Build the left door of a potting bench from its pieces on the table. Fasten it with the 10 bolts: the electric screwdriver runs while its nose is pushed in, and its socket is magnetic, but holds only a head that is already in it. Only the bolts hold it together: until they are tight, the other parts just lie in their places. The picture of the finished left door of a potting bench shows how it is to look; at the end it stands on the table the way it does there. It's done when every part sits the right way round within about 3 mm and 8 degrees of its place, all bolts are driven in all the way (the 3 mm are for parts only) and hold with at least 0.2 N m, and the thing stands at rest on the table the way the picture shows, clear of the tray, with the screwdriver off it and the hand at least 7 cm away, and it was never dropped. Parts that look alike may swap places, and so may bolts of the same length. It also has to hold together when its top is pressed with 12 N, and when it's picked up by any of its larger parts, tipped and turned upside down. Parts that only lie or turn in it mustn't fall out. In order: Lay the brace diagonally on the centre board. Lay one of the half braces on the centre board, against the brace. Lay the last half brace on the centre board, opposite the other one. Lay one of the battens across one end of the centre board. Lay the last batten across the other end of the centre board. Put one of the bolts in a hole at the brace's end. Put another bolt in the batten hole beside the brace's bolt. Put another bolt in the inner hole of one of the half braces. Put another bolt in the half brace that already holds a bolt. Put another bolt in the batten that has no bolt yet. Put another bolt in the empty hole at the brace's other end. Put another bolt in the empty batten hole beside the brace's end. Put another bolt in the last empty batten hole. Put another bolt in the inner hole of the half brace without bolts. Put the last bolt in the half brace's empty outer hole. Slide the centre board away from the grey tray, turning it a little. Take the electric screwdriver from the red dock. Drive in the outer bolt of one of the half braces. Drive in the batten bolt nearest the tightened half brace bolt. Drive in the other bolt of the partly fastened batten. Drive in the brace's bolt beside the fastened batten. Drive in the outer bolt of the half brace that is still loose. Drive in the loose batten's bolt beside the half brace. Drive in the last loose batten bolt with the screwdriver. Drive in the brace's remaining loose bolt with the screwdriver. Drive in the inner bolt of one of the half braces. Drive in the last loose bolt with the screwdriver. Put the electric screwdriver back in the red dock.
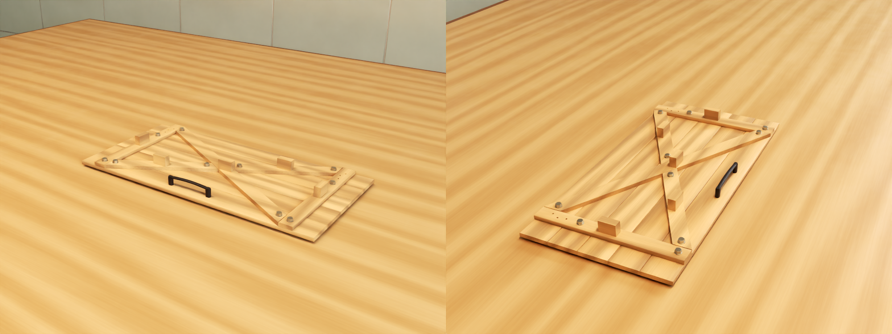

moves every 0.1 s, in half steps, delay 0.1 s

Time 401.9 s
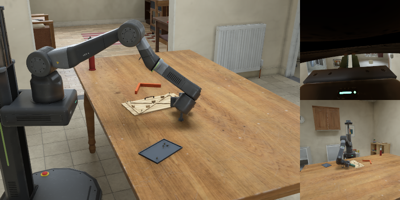C523 R538662623502532595400498503010e481569583

hold
hold
hold
hold
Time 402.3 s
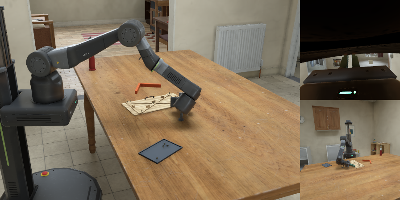C523 R538662623502532595400498503010e481569583

hold
hold
hold
hold
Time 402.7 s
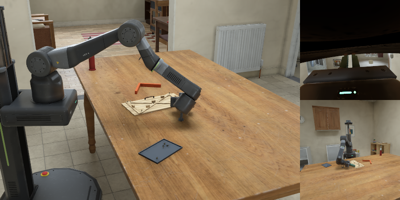C523 R538662623502532595400498503010e481569583

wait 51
R498494501
R498490501
R498480501
R497468499497500499500
R495460491496498493500
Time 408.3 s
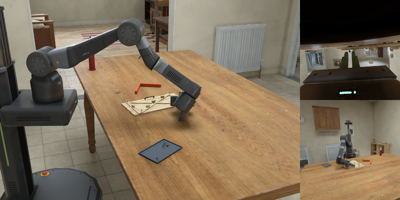C523 R538660623502532595400498503010e480567583

R491458480493494485500
R487468462489488474500
R484478446483484463500
R480490435481480456500
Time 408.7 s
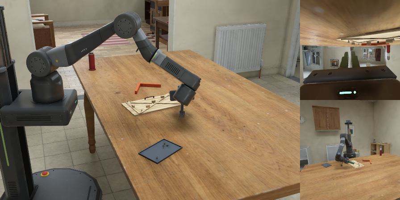C523 R537652619502537593400509498010e476559582

R477498427478476453500
R479504425478472453500
R481506426478470453500
R481506424476468453500
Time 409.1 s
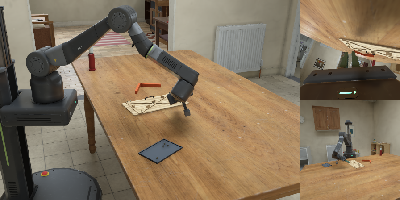C523 R533651603501551586411539478010e472553577

R477506421476466453500
R475504422477464457500
R478502423478464459500
R481502424476462460500
